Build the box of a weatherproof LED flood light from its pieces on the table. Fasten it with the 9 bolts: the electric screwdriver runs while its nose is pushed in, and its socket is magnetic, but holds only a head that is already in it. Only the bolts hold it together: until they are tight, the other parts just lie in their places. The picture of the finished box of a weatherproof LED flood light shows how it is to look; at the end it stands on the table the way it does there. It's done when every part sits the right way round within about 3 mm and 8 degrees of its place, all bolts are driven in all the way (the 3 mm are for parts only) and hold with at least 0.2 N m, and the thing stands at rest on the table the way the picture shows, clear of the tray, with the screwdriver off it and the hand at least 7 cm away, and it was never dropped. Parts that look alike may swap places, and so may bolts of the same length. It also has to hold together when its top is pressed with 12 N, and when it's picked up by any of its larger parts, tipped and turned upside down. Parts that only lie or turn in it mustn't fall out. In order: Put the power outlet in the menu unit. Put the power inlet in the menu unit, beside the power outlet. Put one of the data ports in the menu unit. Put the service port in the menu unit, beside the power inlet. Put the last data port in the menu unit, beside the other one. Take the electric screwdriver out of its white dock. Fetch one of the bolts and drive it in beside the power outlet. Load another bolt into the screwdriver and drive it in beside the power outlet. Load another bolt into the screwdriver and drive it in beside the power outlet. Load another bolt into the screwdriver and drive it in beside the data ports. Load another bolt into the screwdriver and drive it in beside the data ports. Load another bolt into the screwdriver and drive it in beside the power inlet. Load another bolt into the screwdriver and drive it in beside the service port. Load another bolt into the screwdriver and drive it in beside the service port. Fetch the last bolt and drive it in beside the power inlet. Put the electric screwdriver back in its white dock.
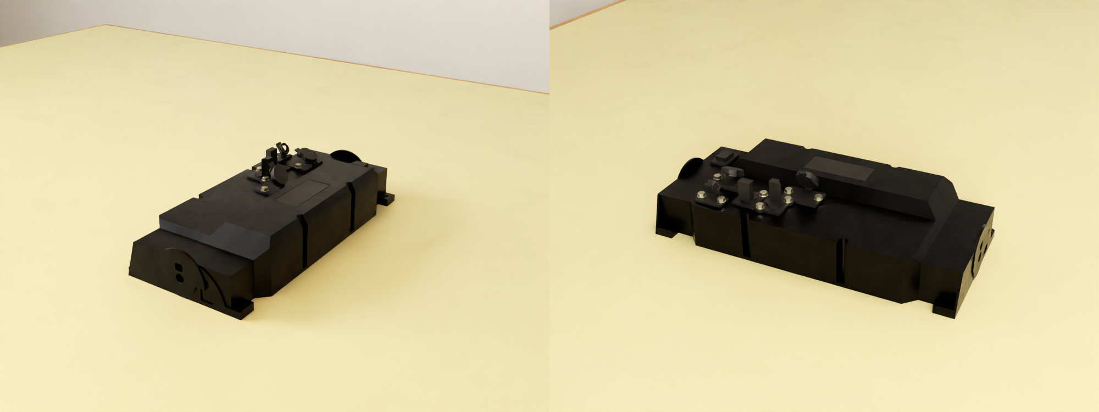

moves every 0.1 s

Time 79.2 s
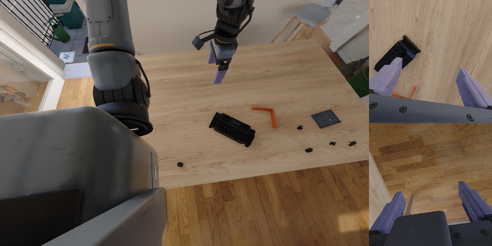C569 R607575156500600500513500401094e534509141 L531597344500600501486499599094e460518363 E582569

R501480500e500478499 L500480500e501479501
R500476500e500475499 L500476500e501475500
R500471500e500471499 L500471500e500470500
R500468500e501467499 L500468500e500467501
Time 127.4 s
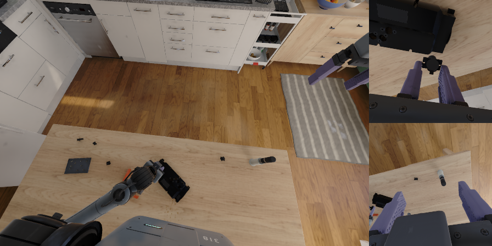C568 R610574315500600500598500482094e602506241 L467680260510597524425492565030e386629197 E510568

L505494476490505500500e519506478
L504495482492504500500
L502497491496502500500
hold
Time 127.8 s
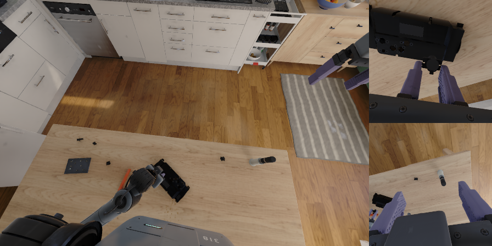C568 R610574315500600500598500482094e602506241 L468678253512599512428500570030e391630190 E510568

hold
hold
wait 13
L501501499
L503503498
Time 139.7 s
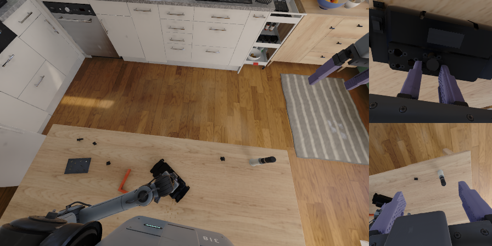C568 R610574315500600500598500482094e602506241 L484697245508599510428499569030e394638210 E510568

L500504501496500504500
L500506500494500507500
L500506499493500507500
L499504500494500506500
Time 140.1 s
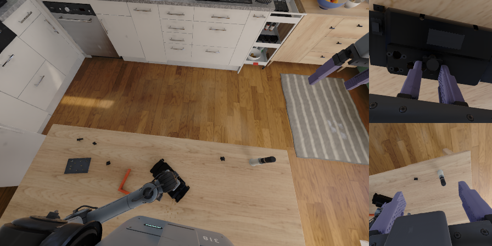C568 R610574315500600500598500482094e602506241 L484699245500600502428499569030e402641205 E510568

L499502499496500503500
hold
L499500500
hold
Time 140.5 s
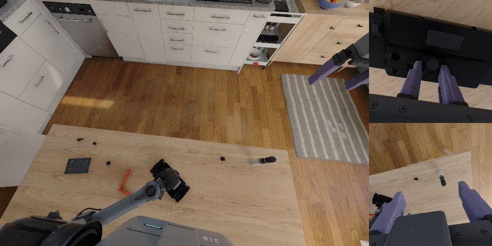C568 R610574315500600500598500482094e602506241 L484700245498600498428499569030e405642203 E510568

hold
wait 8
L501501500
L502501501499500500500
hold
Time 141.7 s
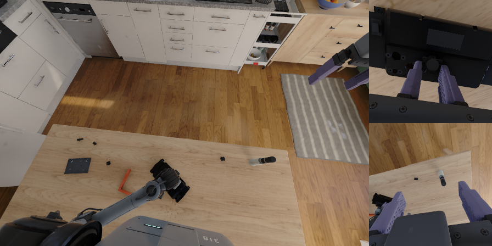C568 R610574315500600500598500482094e602506241 L484700245498600498428500569030e406642203 E510568

L502501501
hold
L501500501
L501500501502500499500
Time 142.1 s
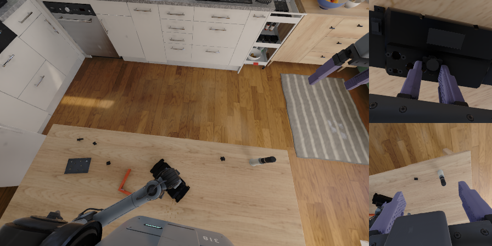C568 R610574315500600500598500482094e602506241 L485700246498600498428500569030e407642203 E510568

L501500501504500497500
L500500500505500496500
L499501499505500495500
L499501499505500494500
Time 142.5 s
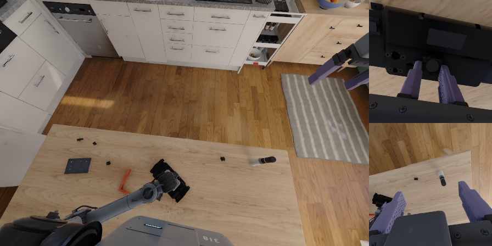C568 R610574315500600500598500482094e602506241 L484700245504600505428499569030e400640206 E510568

L499501499505500494500
L499504499503500497500
L500505499
L500506499
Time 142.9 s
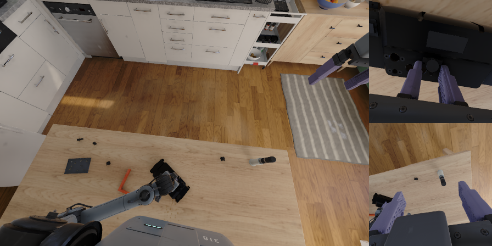C568 R610574315500600500598500482094e602506241 L484702245508599509428500569030e395638208 E510568

L499505500
hold
L500500500
hold
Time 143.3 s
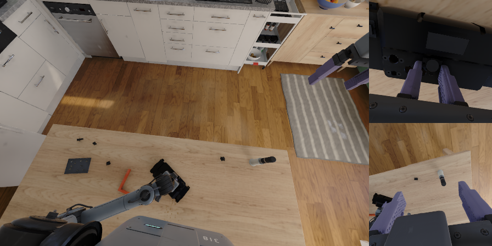C568 R610574315500600500598500482094e602506241 L484703245508599509428500569030e396638207 E510568

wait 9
L500500500500500500515
L500500500500500500506
hold
hold
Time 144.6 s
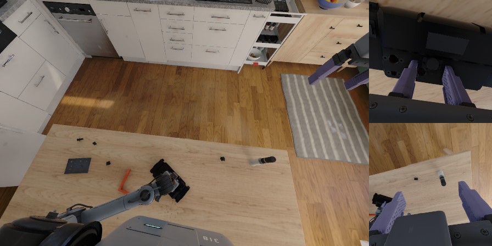C568 R610574315500600500598500482094e602506241 L484703245508599509428500569045e396638208 E510568

hold
hold
hold
L500499500
L500497500
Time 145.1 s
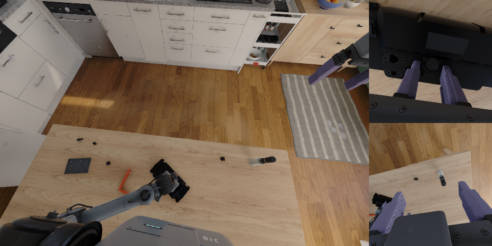C568 R610574315500600500598500482094e602506241 L484703245508599509428500569036e396638208 E510568

L499492499
L498486499
L498482500
L498479500
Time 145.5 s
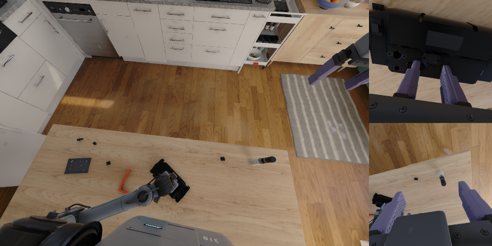C568 R610574315500600500598500482094e602506241 L483697245508599509428500569036e394637208 E510568

L499482500
L500488499
L501493499
hold
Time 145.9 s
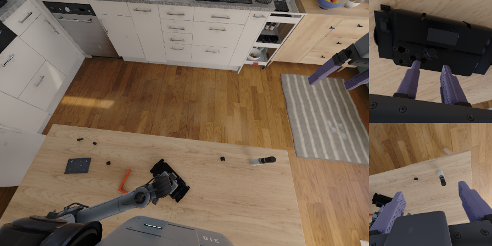C568 R610574315500600500598500482094e602506241 L483691244508599509428500569036e393637209 E510568

hold
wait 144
R500500500500500500462
R499504499500498500500 L500500500500502500500
R497509497501494499500 L500500501500505501500
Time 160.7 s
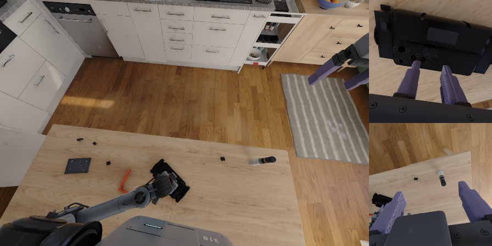C568 R610574315500600500599500484094e603507241 L483691245508599509429500570036e394637208 E510568

R493517493502488499500 L500498501501512502500
R489526490503481498500 L500497502501518502500
R485534488504476498500 L500496502500523503500
R484539486504473497500 L501496501500527503500
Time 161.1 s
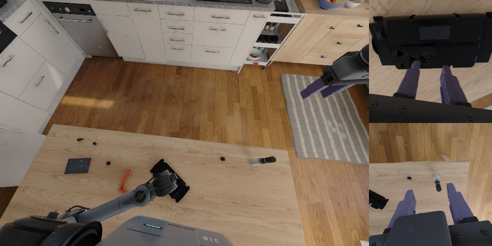C568 R606585311503600505599497510056e612510234 L483690245507599508449497586036e396638205 E510568

R484541485504471496500 L500495503500528503500
R484542485504471496500e524522490 L499495503500528503500
R484543485503471496500e525528494 L500495503500529503500
R483542485503471495500e522531498 L500495503500531503500
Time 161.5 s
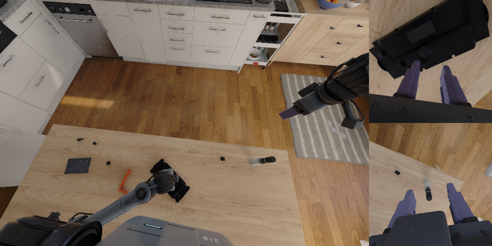C568 R599604304506599512585489552056e622519229 L484688246505600505490496599036e402639200 E510568

R483541485503471494500 L500495503500530503500
R483541485503472494500e514526501 L500495503500529503500
R484540485503472493500e513529503 L500495504500528502500
R486540485502472492500e511529505 L500495503499528502500
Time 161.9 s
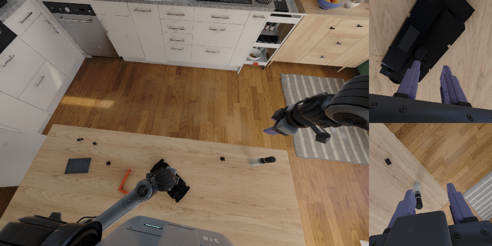C567 R584624298509598519555479581056e619533230 L475687251503600503537496593036e398643201 E510568

R486540485502472492500e509530506 L500494502499527502500
R486539486502474492500 L500495503499524502500
R485539485501474492500e503527511 L500497502499518501500
R484540485501473491500e502531513 L500498502500511501500
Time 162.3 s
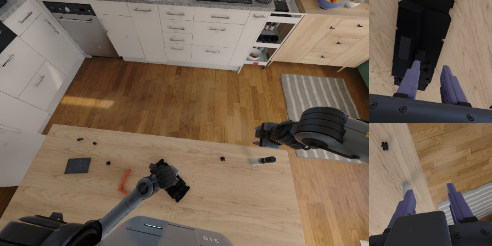C568 R586639292512596526513473595056e631543234 L484683249501600500566499576036e414642193 E510568

R483541484501473490500e500532514 L499499501500506501500
R483541485501473490500 Le503500498
R484540485501473489500e495532517
R484540485501473488500e494537516
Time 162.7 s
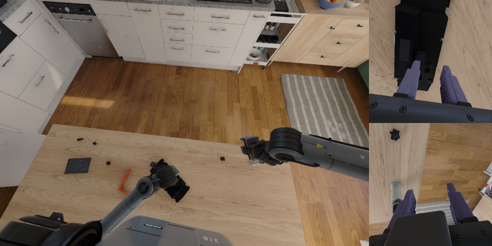C568 R578657285515593533468473591056e629557242 L484683249500600500570500572036e415642193 E510568

R483542484501473488500e492540514 Le500501500
R483543485501473488500e489540514
R484543483500473487500e488543511
R484540484500474486500e486539510
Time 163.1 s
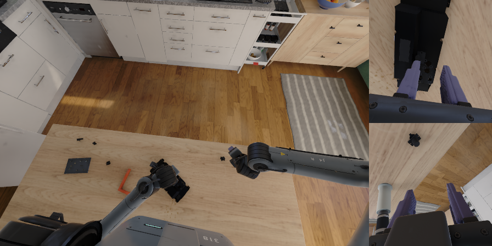C568 R571676278517590540430483569056e625574248 L484683249500600500569500572036e415642192 E510568

R485539485500476487500e487537506
R487535487499478489500
R491526490499484491500
R494516495500490494500e491509506
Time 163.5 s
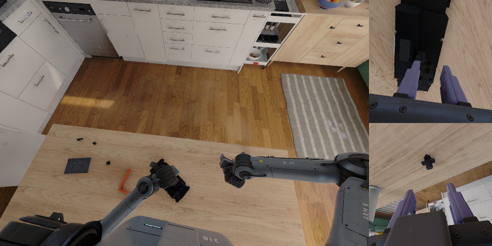C568 R566691273520587545410498544056e618587252 L484683249500600500569500572036e415642192 E510568

R496508498500494497500
R500503498
hold
hold
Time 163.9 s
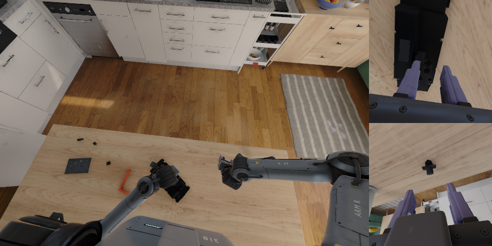C567 R557696273521587546409500541056e608590253 L475685252500600500571500570036e405644197 E510568

hold
hold
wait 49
R499502501e502504497
R498508503e503508493
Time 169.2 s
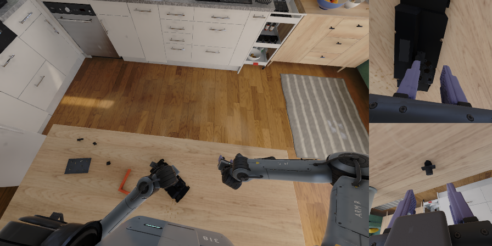C567 R556696274520587545409500541056e609590252 L475685252500600500571500570036e405644197 E510568

R498516505499500501500e504512490
R500522508e505515486
R503524511e506517483
R506522511501501500500e505515484
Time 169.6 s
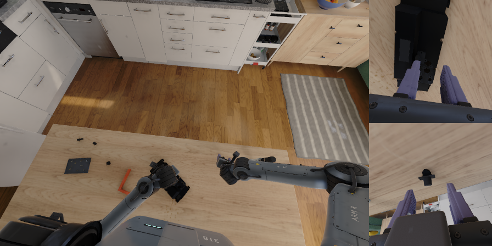C568 R565704276519587545408500540056e619595246 L483683249500600500569500572036e415642192 E510568

R507517510e504511487
R505509507501500500500e503505492
R503503503
hold
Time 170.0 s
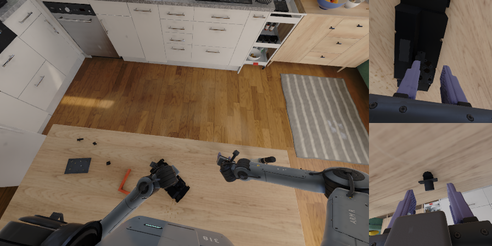C568 R567708279520587546408500540056e620598243 L483683249500600500569500572036e415642192 E510568

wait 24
R500500500500500500460
R500500500500500500460
R500500500500500500460
hold
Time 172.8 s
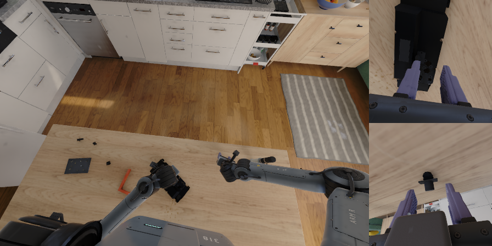C568 R567707279520587546408500540045e620598243 L483683249500600500569500572036e415642192 E510568

R500500500500500500460
R500500500500500500469
hold
hold
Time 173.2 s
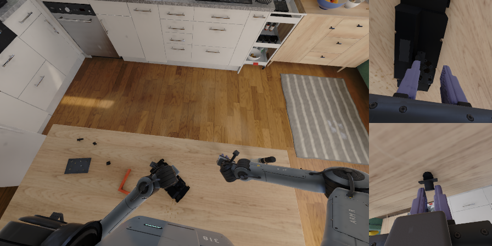C568 R567707279520587546408500540016e620598243 L483683249500600500569500572036e415642192 E510568

hold
hold
R500498500
R500495500
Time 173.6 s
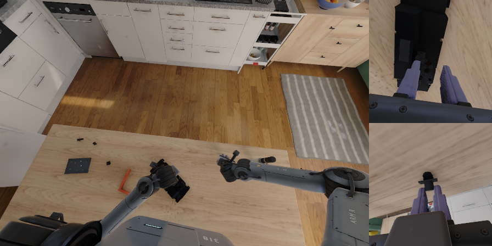C568 R567707278520587546408500540014e621598243 L483683249500600500569500572036e415642192 E510568

R500490500
R501484500
R501480500
R500480501
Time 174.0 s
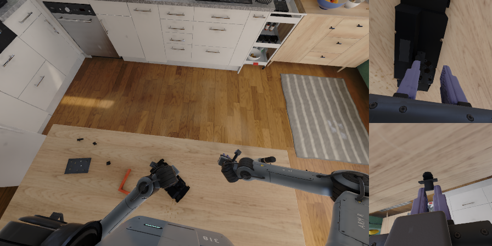C568 R567701278519587546408499540014e623596240 L483683249500600500569500572036e415642192 E510568

R500483501
R500488500
R500494500
hold
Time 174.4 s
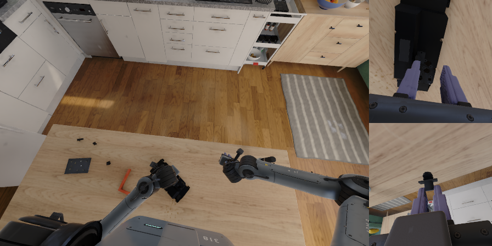C568 R567695279520587546408500540014e625596237 L483683249500600500569500572036e415642192 E510568

hold
R500500500
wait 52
L501500500500500500508
R498499500499500503500 L503499501501503498500
R496498499496501506500 L506498503503507497500
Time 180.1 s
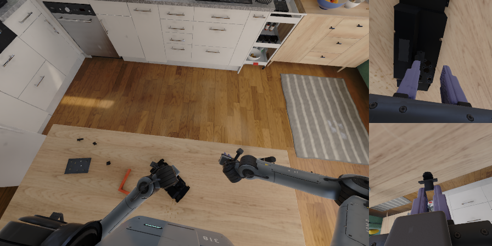C568 R567695279518587545408498540014e625596237 L484683249502600501571498571036e415642192 E510568

R493496499492503513500 L511496504505513494500
R489495499489505519500 L516493507507519492500
R487492499486507523500 L521491508510524490500
R486491499483507525500 L523490510512527489500
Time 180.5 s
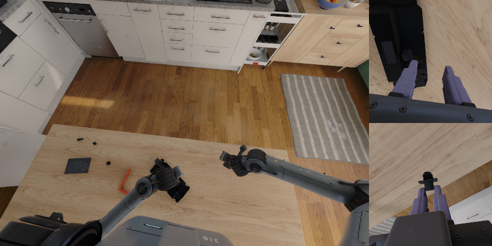C568 R562693278497595530414482548014e629592233 L491680252514599509586483548044e413642193 E510568

R484490498481507526500 L523489510513528490500
R483489497479508526500 L524488509515528490500
R484488498478508524500 L523487509516526491500
R484487499477507523500 L522487508517524492500
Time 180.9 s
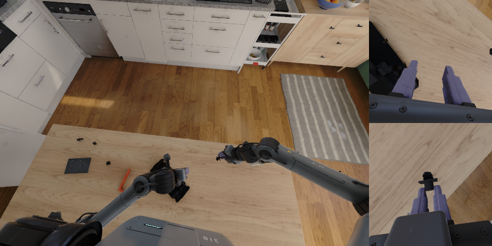C568 R555688277463593503430470565014e631589232 L501675256534592520593464504044e406642202 E510568

R486488499479505519500 L520489507516521493500e456487594
R489490501483504515500 L514493506513517495500
R491492498484503512500 L513495502511514496500e482475572
R492492498484502511500 L513495504511513496500e492477556
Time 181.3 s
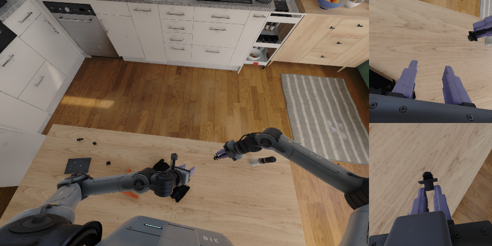C568 R550684276442579482442475577014e628591236 L508671258548583528587460470044e392634241 E510568

R491491499483502512500 L514494505513514496500e500482545
R491491499482502512500 L514492506516515497500
R491490499480502512500 L516491507519516497500e511491529
R490489499479501513500 L519490509523518496500
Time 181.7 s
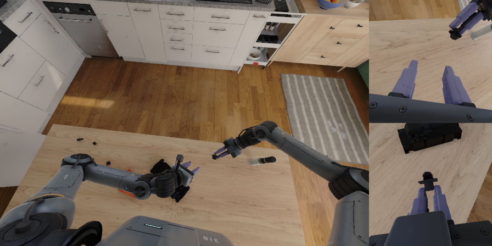C568 R546679276428560465448487585014e622594243 L515668261559573534575467443044e395628258 E510568

R491489499480501511500 L522489509525519497500e516497519
R494492500485501508500 L523489509526518498500
R497495501492500505500 L524491510523515498500
L523498511518511498500
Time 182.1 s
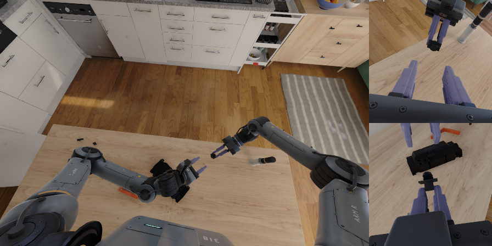C567 R535678277420541456452500588014e606599250 L516666267572557539553491416044e393630269 E510568

R499499500 L522503512512507498500
R500500500500500500500 L521508512506503499500
L518509510
L513507507e512500507
